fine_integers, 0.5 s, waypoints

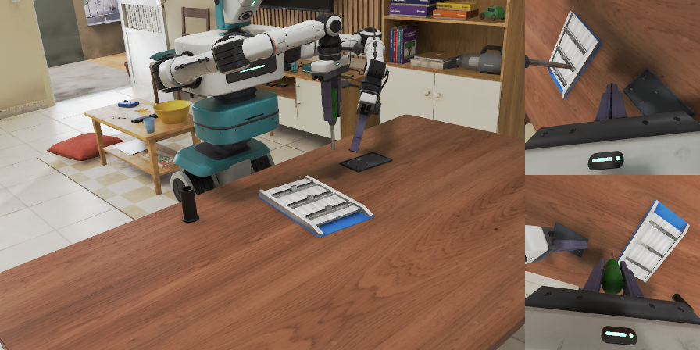R 421 70 220, 1 0 -100, 21 -98 0, 35. L 408 180 81, 11 -52 -85, -64 62 -46, 2. Base. Camera 1553 -1097 722, -73 57 -39, 64 77 -7
42101,6963,22050,-31227,-3308,-226,3461,40760,18018,8074,10538,-27439,8268,166,0,0,0

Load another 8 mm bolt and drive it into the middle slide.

42116,6894,22116,-31251,-3192,-175,0,40627,15522,9574,14582,-20927,11530,0,-6,2,-1
